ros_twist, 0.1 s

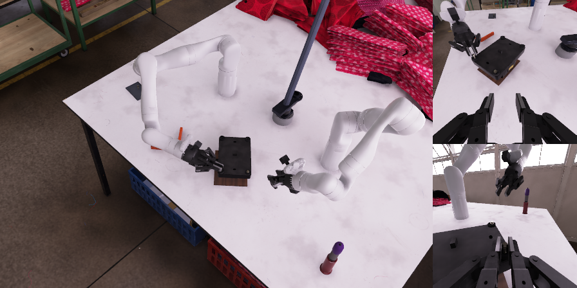R 511 33 125, -34 93 -11, 94 34 1, 11. L 420 264 201, -13 -73 -67, -98 18 0, 37. Camera 1298 722 1573, -47 -42 -78, -69 72 3

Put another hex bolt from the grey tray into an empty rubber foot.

right_twist: {linear: {x: 0.004, y: -0.001, z: -0.015}, angular: {x: 0.00, y: 0.00, z: 0.00}}
right_gripper: {position: 0.006}
left_twist: {linear: {x: 0.000, y: 0.000, z: 0.000}, angular: {x: 0.00, y: 0.00, z: 0.00}}
left_gripper: {position: 0.037}
